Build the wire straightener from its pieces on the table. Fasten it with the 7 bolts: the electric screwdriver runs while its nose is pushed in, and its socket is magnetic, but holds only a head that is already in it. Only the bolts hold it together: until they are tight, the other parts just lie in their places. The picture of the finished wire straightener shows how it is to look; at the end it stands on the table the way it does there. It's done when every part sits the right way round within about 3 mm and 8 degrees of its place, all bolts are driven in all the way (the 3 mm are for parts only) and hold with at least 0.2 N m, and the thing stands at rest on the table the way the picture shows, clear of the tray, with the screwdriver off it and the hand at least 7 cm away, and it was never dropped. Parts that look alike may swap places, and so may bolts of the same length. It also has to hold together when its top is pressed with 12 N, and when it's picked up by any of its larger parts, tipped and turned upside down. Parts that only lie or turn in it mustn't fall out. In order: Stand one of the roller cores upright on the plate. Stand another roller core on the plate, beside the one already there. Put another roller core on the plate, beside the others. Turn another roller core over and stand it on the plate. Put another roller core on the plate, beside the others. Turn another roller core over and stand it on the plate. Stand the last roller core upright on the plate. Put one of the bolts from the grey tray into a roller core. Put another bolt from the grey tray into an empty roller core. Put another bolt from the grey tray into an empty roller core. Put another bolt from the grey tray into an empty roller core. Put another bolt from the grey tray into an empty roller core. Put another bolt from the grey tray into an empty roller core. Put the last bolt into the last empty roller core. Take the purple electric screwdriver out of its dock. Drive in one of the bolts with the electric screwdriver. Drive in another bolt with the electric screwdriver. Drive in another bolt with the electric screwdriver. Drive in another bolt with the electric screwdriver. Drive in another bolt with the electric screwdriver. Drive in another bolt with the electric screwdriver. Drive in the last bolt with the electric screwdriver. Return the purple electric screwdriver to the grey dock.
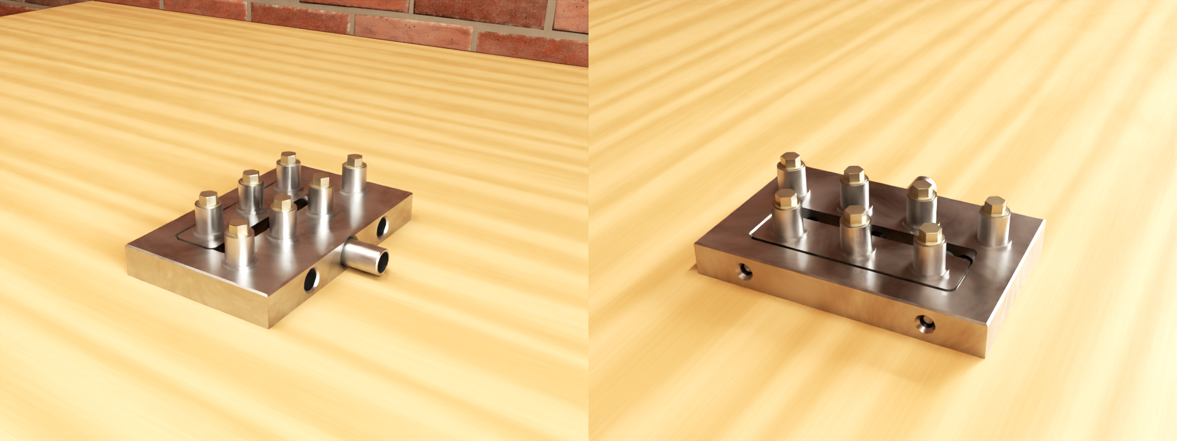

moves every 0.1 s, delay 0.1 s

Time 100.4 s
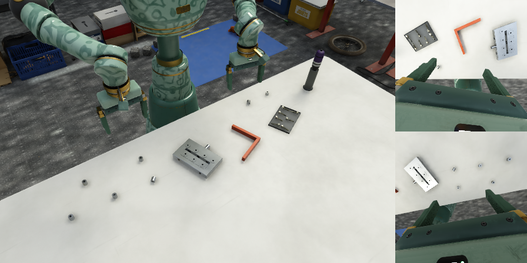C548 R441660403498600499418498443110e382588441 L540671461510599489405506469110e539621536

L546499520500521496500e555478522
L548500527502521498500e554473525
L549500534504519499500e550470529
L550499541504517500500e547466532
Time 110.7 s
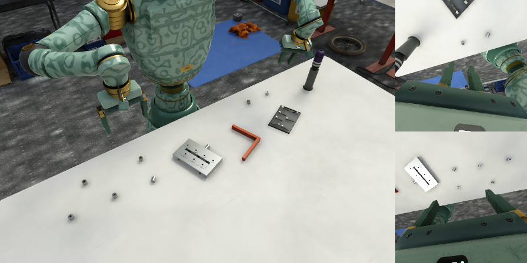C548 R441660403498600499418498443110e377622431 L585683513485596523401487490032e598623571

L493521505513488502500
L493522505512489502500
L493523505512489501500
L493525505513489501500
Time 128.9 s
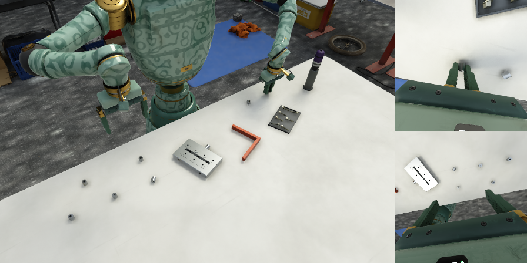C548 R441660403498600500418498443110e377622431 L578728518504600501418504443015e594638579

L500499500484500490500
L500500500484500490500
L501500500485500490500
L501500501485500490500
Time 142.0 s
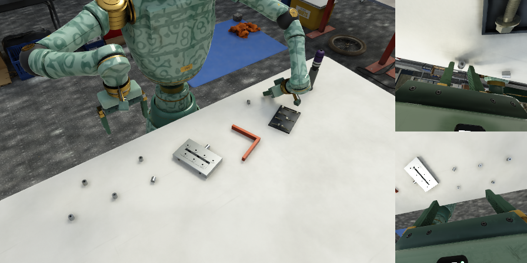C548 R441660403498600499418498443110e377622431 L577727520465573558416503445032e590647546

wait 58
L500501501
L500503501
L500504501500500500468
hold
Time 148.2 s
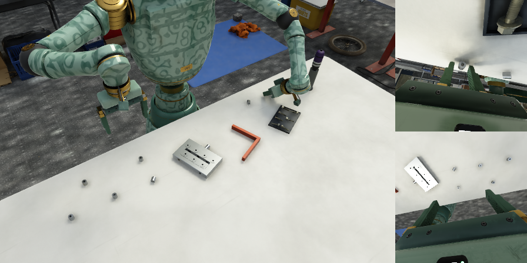C548 R441660403498600499418498443110e377622431 L577728520465573558416503445032e590648546

hold
L499500500
L499498500
L499495500
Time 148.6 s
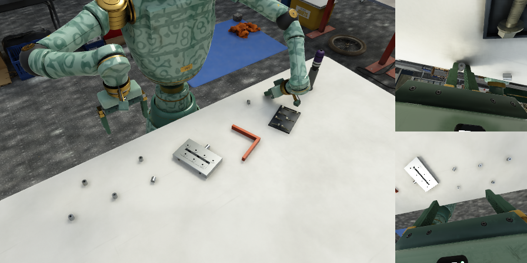C548 R441660403498600499418498443110e377622431 L577728520465573558416503445015e590648546

L500492500
L500492500
L500494501
L500497501501500500500
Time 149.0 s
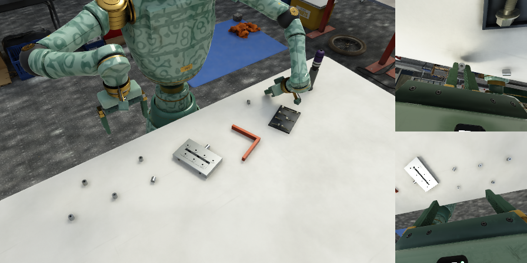C548 R441660403498600499418498443110e377622431 L577726520465574558416503445015e591646547

hold
hold
hold
L500499500
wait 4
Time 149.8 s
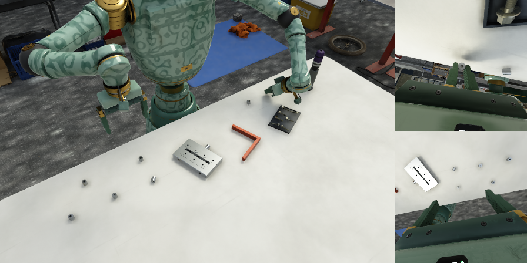C548 R441660403498600500418498443110e377622431 L577725520465573559416504445015e591646547

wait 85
L499498500
L498490498499500500500
L495481494497501500500
L487478482492502500500
L478478471487503501500
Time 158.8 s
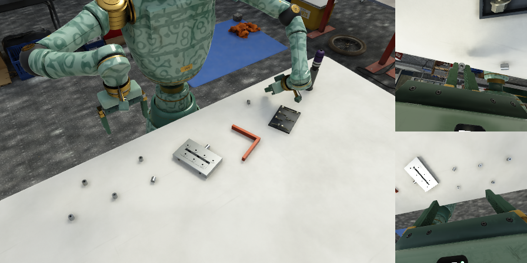C548 R441660403498600500418498443110e377622431 L576721518466575557416503446015e592643548

L474481464484504501500
L473486462483504501500
L473490461483504501500
L472492461482504500500
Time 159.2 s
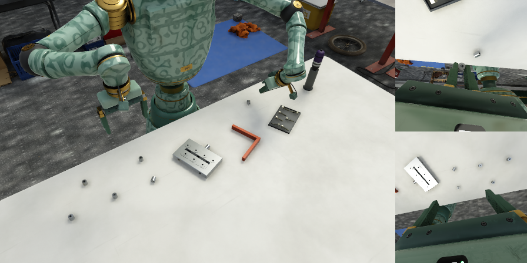C548 R441660403498600500418498443110e377622431 L565713503468585541413490452015e593641547

L472493462482505499500
L472494462482505499500
L472496462483505499500
L472497463483505499500
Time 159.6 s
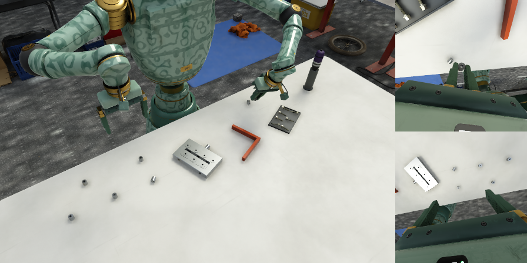C548 R441660403498600500418498443110e377622431 L553710486471594519410480462015e591643542

L472497463482505498500
L472498462482505497500
L472499462483505497500
L472499461483505497500
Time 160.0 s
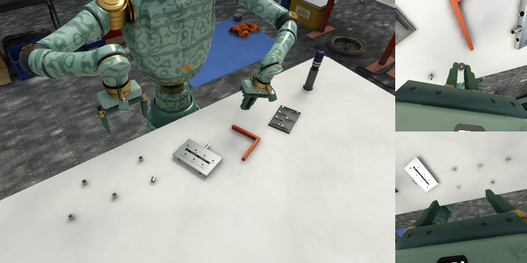C548 R441660403498600499418498443110e377622431 L541709468474597497406474476015e586647534

L472500461482505496500
L472501462482505495500
L472501463483505495500
L472503463483505495500
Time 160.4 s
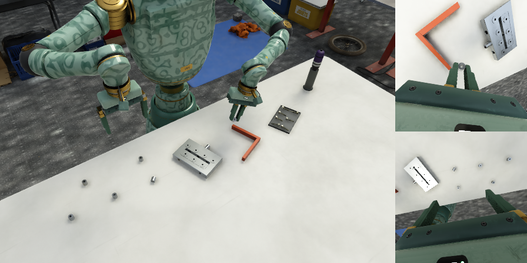C548 R441660403498600499418498443110e377622431 L528709451479594474404475490015e579652526

L472504462483505494500
L473504462483505494500
L473504462483505494500
L473505463483505493500
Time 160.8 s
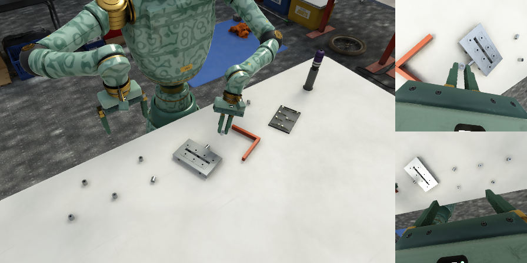C548 R441660403498600499418498443110e377622431 L516710433483587454402482504015e568658518

L472508463483504492500
L473510463484504492500
L476516467486503493500
L481519474488502494500
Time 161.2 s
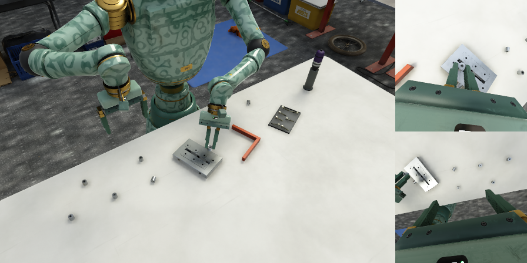C548 R441660403498600499418498443110e377622431 L504713416487575435401495513015e554663511

L490518486493502497500
L497513496497501499500
L501509501
L501506501
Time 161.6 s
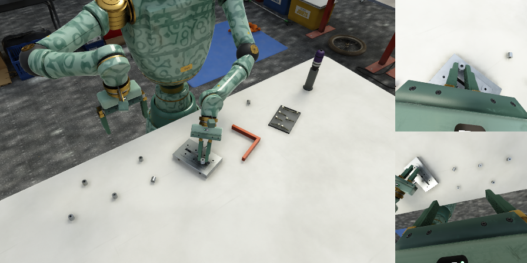C548 R441660403498600499418498443110e377622431 L499720408489568427401501516015e545666508

hold
L500502501
L501501501
hold
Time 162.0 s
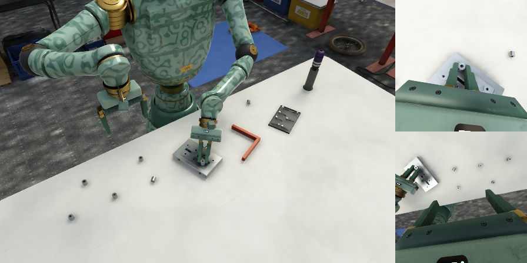C548 R441660403498600500418498443110e377622431 L499721408489568427401502516015e544666508

hold
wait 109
L499501500
L499502500
L499502501
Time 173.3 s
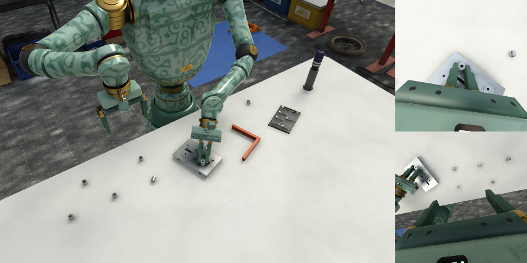C548 R441660403498600500418498443110e377622431 L499722408489568427401502516015e544666508

L500501501
L500501500
L500501500500500500514
L500500501500500500509
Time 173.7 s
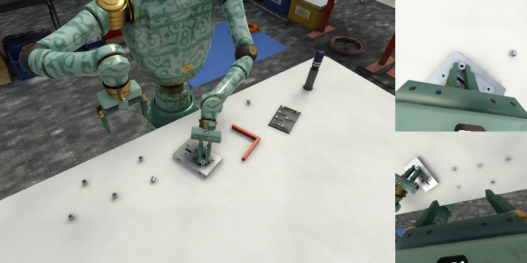C548 R441660403498600499418498443110e377622431 L499723408489568427401502516015e544667508

hold
hold
hold
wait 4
Le486518511
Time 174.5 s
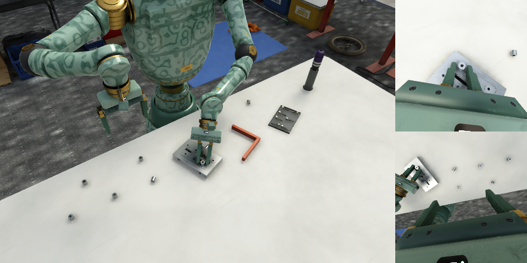C548 R441660403498600500418498443110e377622431 L499723409489568427401502516024e544667509

hold
L500500501
hold
hold
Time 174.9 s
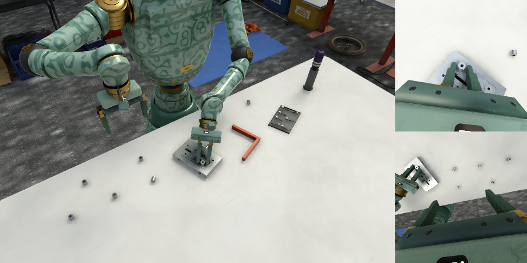C548 R441660403498600499418498443110e377622431 L499723409489568427401502516024e540671511

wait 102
L500499500
L500492500
L500484501
L506478510
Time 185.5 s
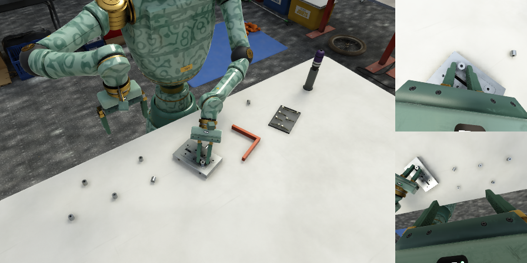C548 R441660403498600500418498443110e377622431 L499721408489568427401502516024e541671511

L514474523500499500500
L521478534499498500500
L524486542499498500508e533509535
L526491544499498500500
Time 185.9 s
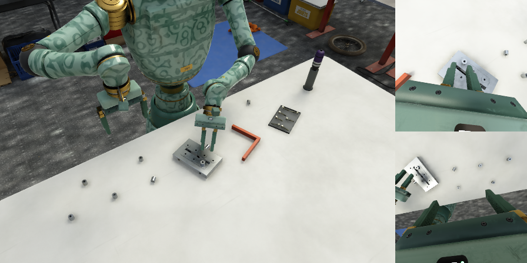C548 R441660403498600500418499443110e377622431 L504712417490567427401502515024e550673519

L527494544
L527495545499499500500
L526497545499498500500
L527499545499498500500
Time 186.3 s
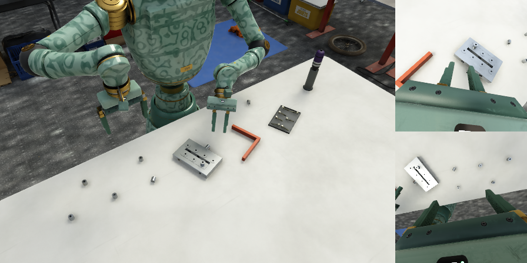C548 R441660403498600500418499443110e377623431 L516708437492566425401502513032e564676537

L527501546499498500500e526490548
L527501545499498501500
L527502545
L527504545499499500500
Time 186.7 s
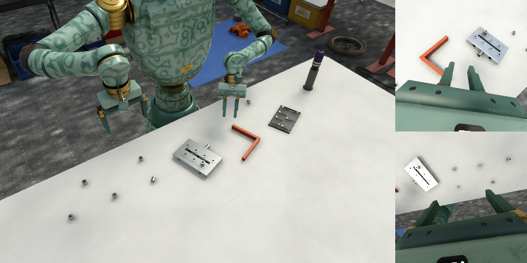C548 R441660403498600500418499443110e377622431 L528708457494564424400502510032e574672558

L527506545499498500500
L527507545499498500500
L527508545499498500500
L526511545499499500500
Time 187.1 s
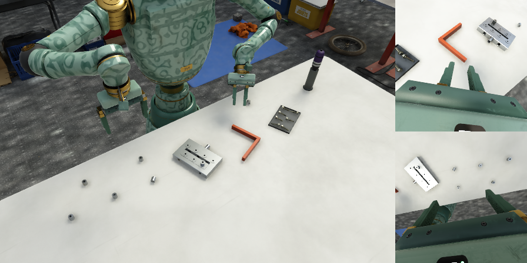C548 R441660403498600500418499443110e377622431 L540710476495563423400501507032e581661580

L525514543498499500500
L522520537
L517525530499499500500
L510523519e496498510
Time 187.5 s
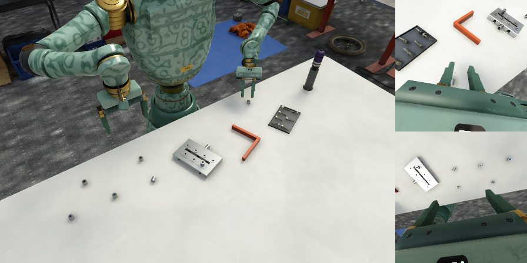C548 R441660403498600500418498443110e377622431 L551716495496562421400501506032e583648597

L504518508500499500500
L501511501
hold
hold
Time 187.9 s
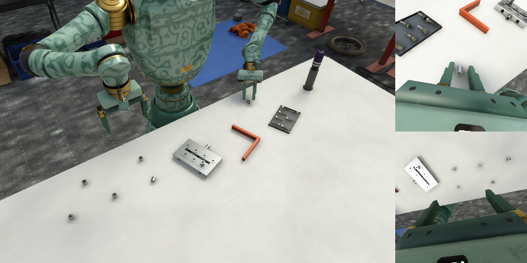C548 R441660403498600500418498443110e377623431 L553724500497561421400501505032e581649600

hold
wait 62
L500500501
L501503501
L501506501
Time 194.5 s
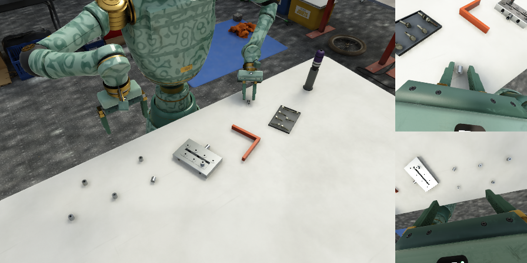C548 R441660403498600499418498443110e377623431 L553725500497562421400501504032e581649600

L500508500
L500508500
hold
L500501501
